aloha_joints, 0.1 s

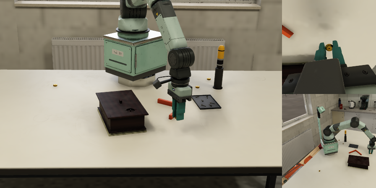R joints 37 62 14 80 -19 40 -83, 500 -307 72, 1 0 -100, 92 -40 1, 19. Camera 1315 -1418 710, -62 69 -38, 74 68 2
[0.653, 1.083, 0.241, 1.396, -0.337, 0.700, -1.442, 0.21]

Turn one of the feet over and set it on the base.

[0.726, 1.005, 0.235, 1.452, -0.308, 0.717, -1.433, 0.15]
